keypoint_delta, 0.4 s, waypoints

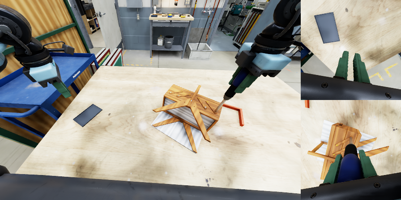R 303 227 275, 1 100 0, -6 0 -100, 34. L -318 262 275, 0 100 0, 60 0 -80, 12. Base. Head 3 48. Camera 545, 0 74 67, 100 0 0

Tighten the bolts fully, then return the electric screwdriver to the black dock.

R501505501498499490499499509 L500500501 B500500500
